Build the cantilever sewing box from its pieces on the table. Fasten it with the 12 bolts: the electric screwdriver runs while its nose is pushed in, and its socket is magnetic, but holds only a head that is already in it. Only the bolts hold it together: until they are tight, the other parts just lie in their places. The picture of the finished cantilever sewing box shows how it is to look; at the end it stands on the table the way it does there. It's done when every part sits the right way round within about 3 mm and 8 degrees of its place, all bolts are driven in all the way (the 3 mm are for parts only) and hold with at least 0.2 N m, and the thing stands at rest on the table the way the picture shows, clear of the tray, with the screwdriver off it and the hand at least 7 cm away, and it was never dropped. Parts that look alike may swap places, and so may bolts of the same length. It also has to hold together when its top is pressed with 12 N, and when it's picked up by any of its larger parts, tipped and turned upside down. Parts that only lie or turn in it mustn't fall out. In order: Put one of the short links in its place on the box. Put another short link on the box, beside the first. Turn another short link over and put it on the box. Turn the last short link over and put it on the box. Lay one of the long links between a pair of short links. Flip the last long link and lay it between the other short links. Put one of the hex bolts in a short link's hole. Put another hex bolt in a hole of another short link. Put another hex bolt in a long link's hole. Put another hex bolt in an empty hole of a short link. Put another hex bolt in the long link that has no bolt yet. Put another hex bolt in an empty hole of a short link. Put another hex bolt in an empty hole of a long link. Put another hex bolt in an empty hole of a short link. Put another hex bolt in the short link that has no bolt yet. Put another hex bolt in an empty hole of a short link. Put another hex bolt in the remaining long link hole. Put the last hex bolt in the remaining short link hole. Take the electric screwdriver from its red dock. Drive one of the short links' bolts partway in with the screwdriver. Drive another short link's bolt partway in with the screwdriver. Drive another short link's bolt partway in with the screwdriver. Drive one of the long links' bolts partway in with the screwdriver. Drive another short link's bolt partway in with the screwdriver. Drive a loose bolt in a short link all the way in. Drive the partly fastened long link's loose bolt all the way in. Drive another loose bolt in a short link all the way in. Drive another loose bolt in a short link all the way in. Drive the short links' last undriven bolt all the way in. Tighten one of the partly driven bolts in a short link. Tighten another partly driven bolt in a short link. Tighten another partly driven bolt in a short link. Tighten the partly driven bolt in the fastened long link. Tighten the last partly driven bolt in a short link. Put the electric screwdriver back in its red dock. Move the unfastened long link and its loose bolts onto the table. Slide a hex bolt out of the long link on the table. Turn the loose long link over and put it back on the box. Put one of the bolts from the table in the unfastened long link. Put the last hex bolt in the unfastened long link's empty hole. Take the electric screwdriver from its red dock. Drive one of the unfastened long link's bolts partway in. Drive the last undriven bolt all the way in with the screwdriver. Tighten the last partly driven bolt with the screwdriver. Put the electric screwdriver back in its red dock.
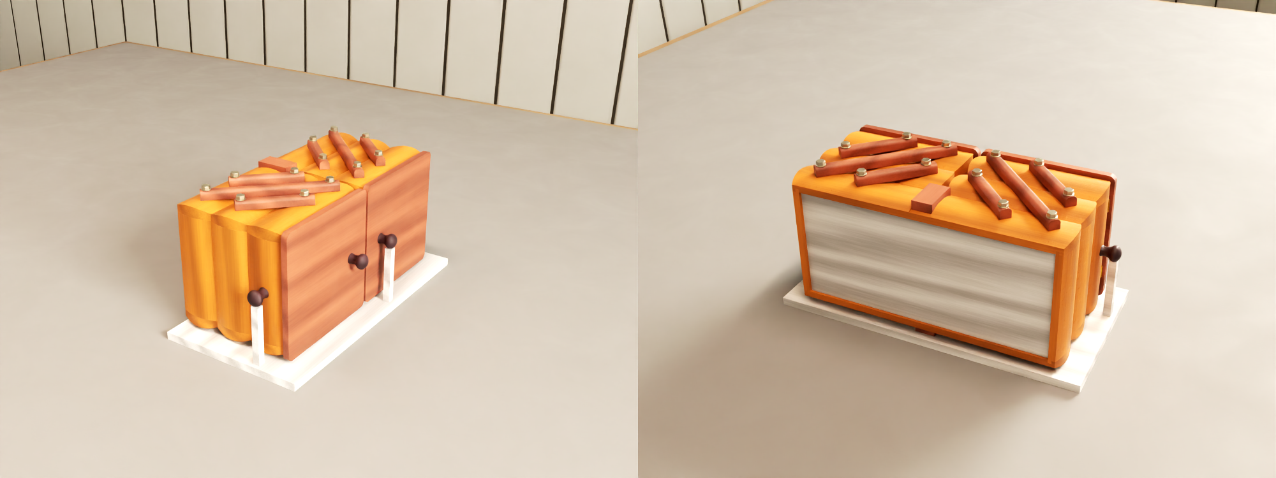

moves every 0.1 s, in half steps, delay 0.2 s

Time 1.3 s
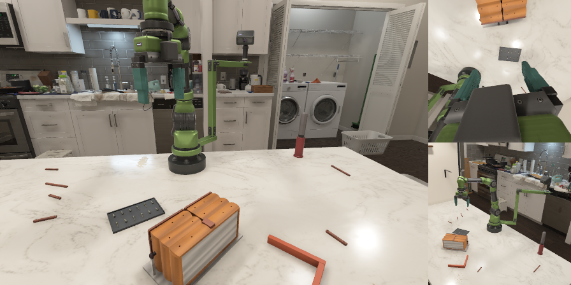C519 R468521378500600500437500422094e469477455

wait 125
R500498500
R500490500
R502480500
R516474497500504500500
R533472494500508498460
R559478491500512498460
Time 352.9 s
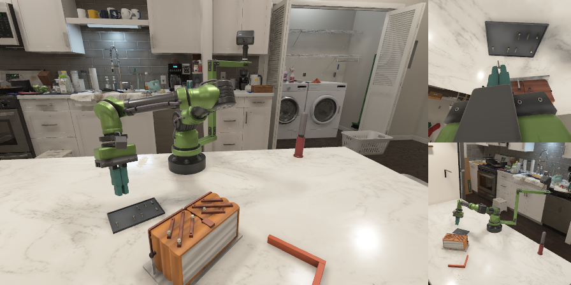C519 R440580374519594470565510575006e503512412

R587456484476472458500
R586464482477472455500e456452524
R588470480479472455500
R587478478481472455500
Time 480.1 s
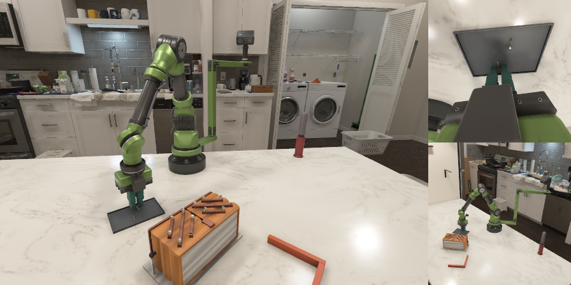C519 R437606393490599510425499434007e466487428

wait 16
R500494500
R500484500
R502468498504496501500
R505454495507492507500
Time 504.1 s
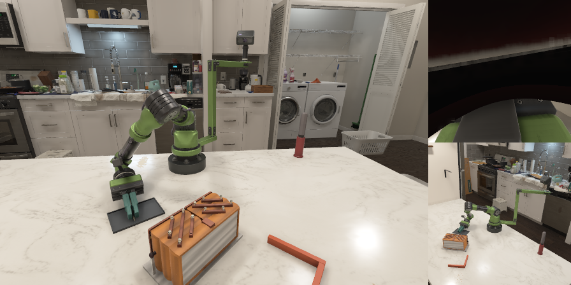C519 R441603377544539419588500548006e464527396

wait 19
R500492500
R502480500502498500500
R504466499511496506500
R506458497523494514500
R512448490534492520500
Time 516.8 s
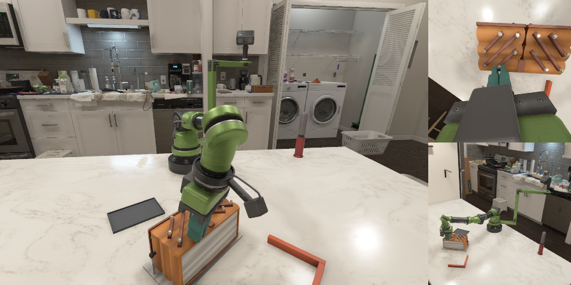C519 R490579333478597512548500588006e508542402

hold
R498502498
hold
R502502498
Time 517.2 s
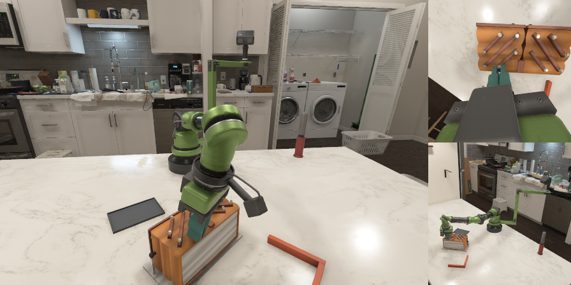C519 R490579333478597512548500588006e508542402

R502502500
R502502502
hold
hold
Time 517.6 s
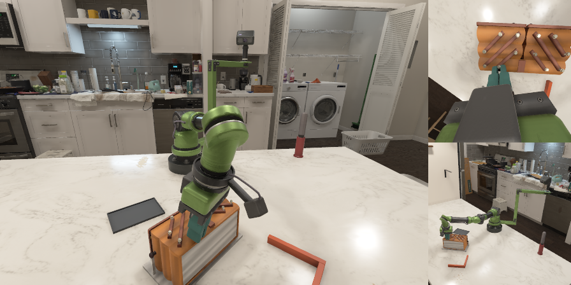C519 R490580333478597512548500588006e508542402

hold
hold
hold
hold
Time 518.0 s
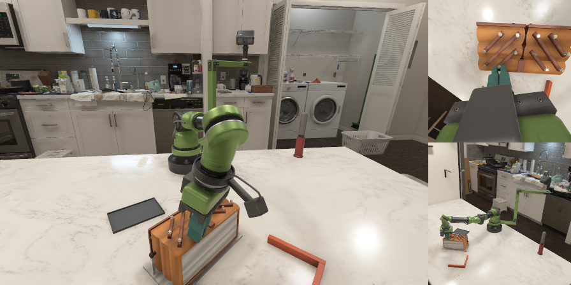C519 R490579333478597512548500588006e508542402

hold
hold
hold
hold
hold
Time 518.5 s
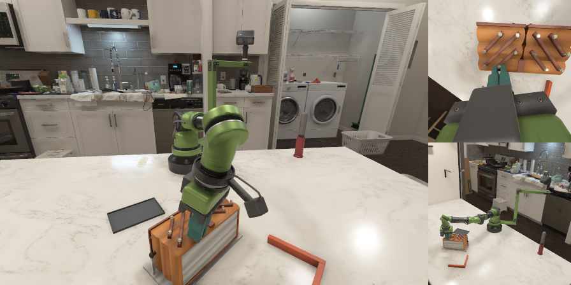C519 R490579333478597512548500588006e508542402

hold
hold
hold
hold
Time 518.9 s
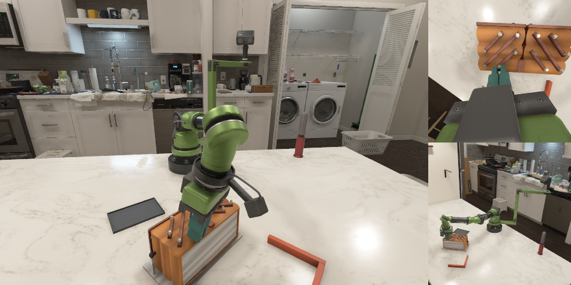C519 R490579333478597512548500588006e508542402

hold
hold
hold
hold
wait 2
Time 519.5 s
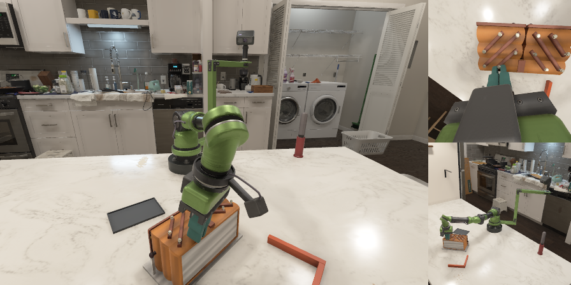C519 R490579333478597512548500588006e508542402

hold
hold
hold
hold
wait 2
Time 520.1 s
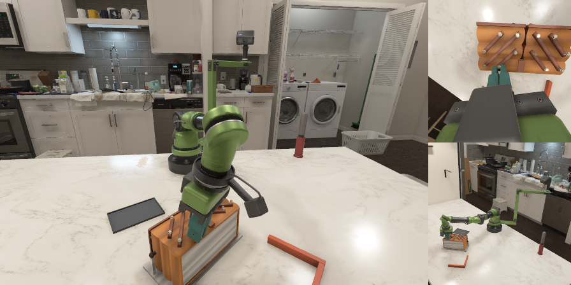C519 R490579333478597512548500588006e508542402

hold
hold
hold
hold
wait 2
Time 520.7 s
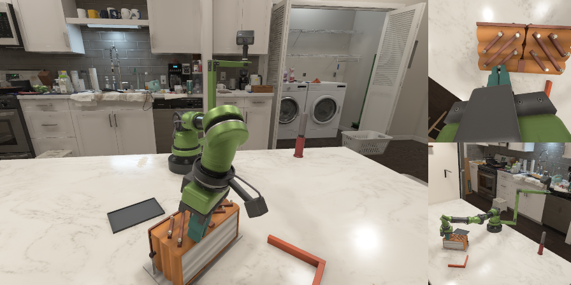C519 R490579333478597512548500588006e508542402

hold
hold
hold
hold
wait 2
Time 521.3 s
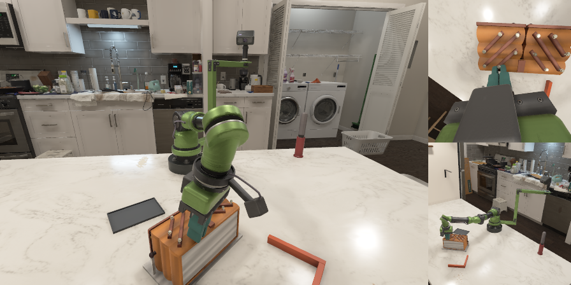C519 R490579333478597512548500588006e508542402

hold
hold
hold
hold
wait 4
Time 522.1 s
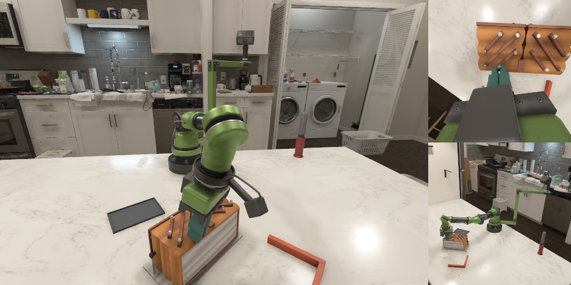C519 R490579333478597512548500588006e508542402

hold
hold
hold
hold
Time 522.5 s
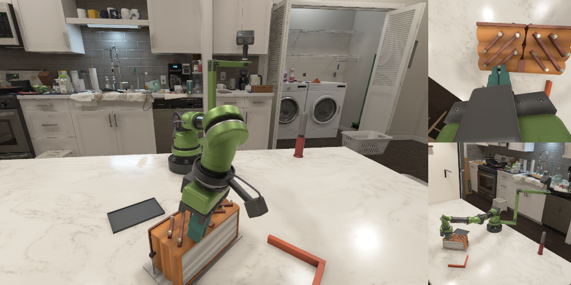C519 R490579333478597512548500588006e508542402

hold
hold
R500500500500500500515
R500500500500500500505
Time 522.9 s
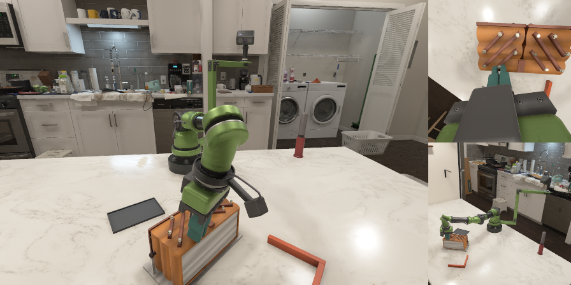C519 R490579333478597512548500588006e508542402

hold
hold
hold
hold
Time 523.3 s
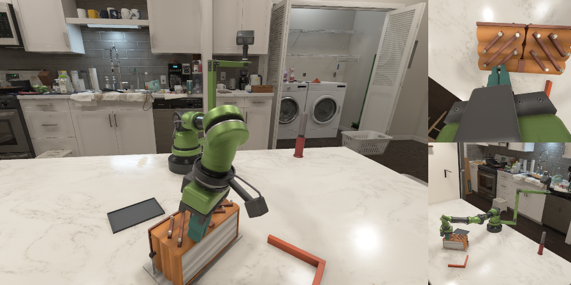C519 R490579333478597512548500588011e508542402

R500494500
R500484500
R500468502
R505452505
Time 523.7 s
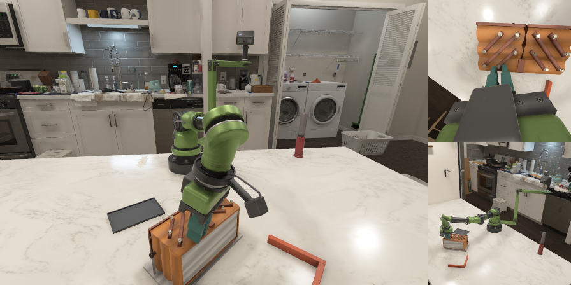C519 R491579333478597512548500588011e508541402

R520438510500496500500
R537428522500492500500
R553424533502486502540e518442531
R565430541502480502540
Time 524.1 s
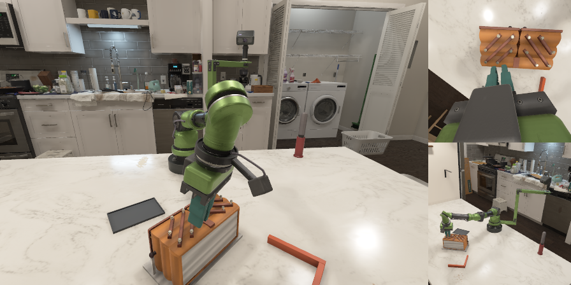C519 R493567335478597511546500589011e507532404

R572440548500474502540
R573448552501470504531
R573454554503466504500
R573458556503464504500
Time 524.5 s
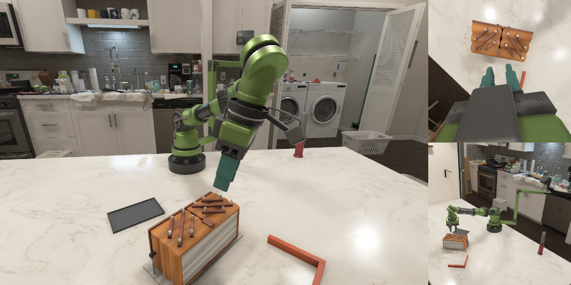C519 R506554343476597508533500594035e513524412

R572462558501460504500
R572464560501458504500
R572466560501456504500
R571470562500452502500
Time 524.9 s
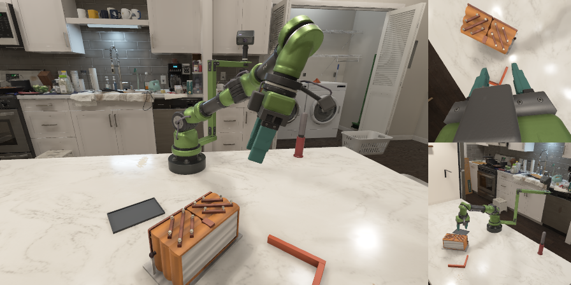C519 R522544355471596501506500600052e522517426

R569472566500450502500
R568472569501448504500
R566476569499446504500
R564480573498444502500
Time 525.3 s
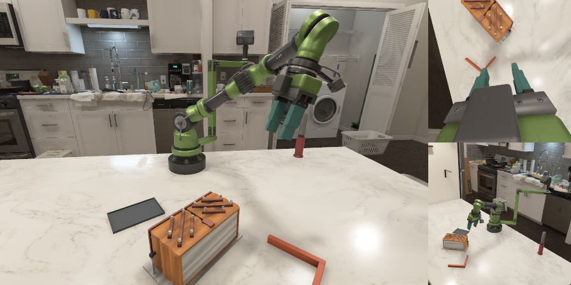C519 R538538369471595491470500595052e529511442

R565482577500444502500
R565484575500442502500e496484578
R567486575498442500500
R567486575498442500500
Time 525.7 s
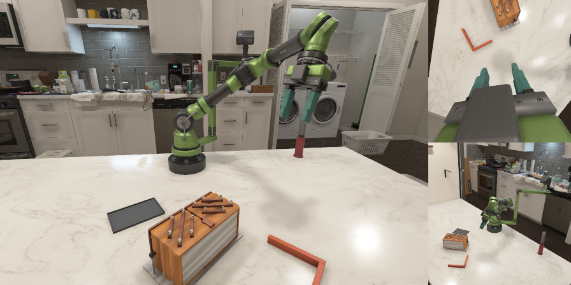C519 R552533385475594478433500575052e530506461

R563486578500442500500
R557488579500442500500
R548490570500448500500
R537492554500460500500e485492531
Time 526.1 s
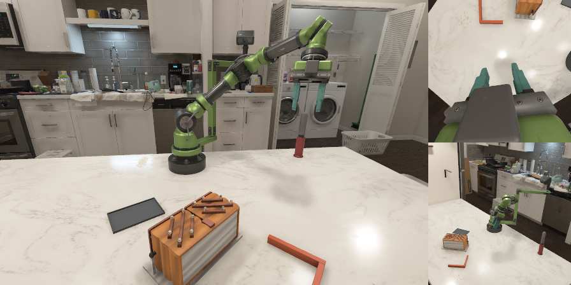C519 R568529404489594468406500533052e525501480

R528496542502470500500
R525498538502474502500e475478507
R528498544500470502500e444448484
R538496560500460500500e435442478
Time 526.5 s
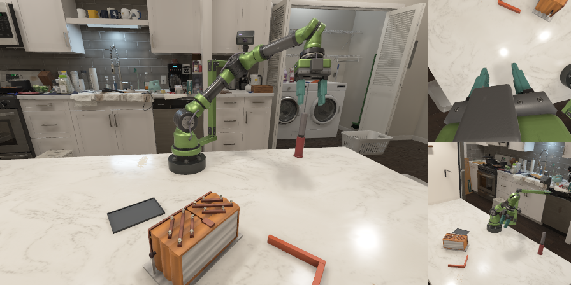C519 R575528415498594466400500506052e522499484

R544494571500454498500e448458483
R548496581500450498500e463474489
R549496589500446500500e473482489
R548498593500446500500e483488487
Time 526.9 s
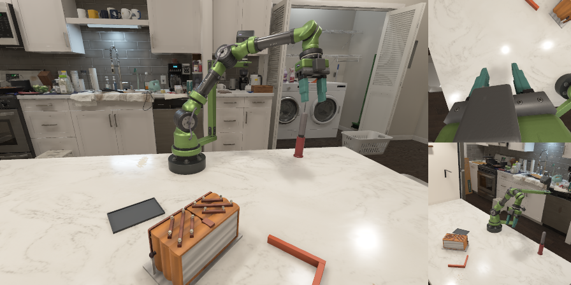C519 R583527427507594467403499478052e511489481

R546500595502446500500e490492488
R544502596502448500500e498496488
R542504594500452500500e504502489
R540510596500456500500e511506492
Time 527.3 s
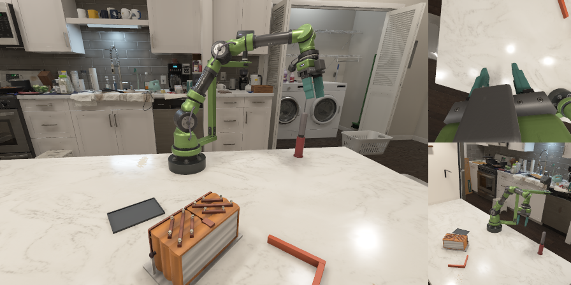C519 R593527447520594472419500441052e507486479

R539514599502458500500
R539516601502460500500
R535520601500464500500e528520509
R530528598500468500500
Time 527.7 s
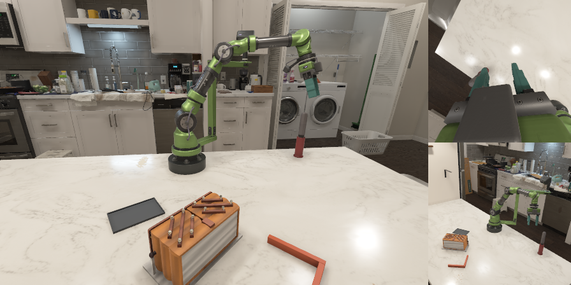C519 R603529471529594482447500415052e511489479

R529534588502474500500e526522509
R521544578502480500500
R514548554500488498500
R507544535
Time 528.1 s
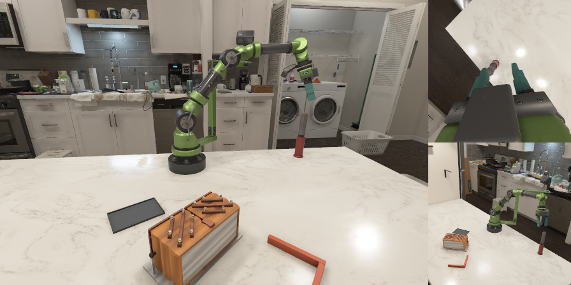C519 R609534490531594488466500406052e516493481

R505534515502498500500
R501522504
R500512498
hold
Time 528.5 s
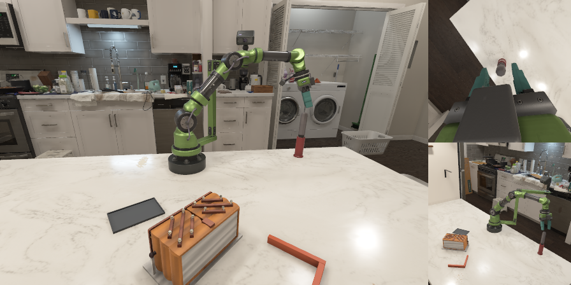C519 R611544498533594491472500404052e517494483

R500502500
hold
R500500500
hold
hold
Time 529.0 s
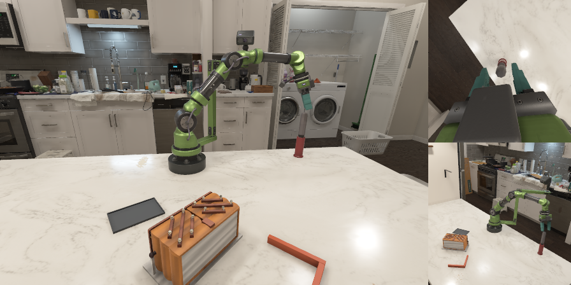C519 R611545498533594491472500404052e517494483

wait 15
R500502500498498500500
R500510500498494500500
R500522502500488500500
R501534504500480500500
R501546504500474500490
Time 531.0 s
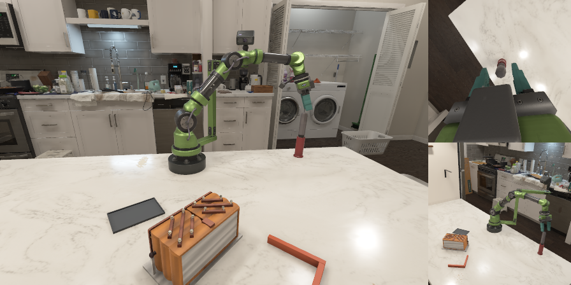C519 R611547498533594491475500403052e517494483

R499554506500472500500
R499554506500474498500
R501552506500476498500
R500546502500482500500
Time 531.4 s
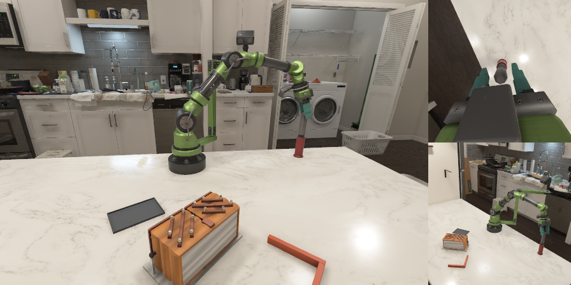C519 R611557499534594497494499400052e517494480

R500534502500490500500
R500522500500496500500
R500510498
hold
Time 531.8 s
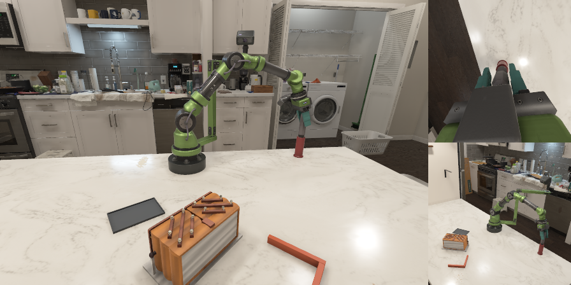C519 R611566500535594501505499400042e518494478

hold
R500500500500500500460
R500500500500500500460
R500500500500500500460
hold
R500500500500500500490
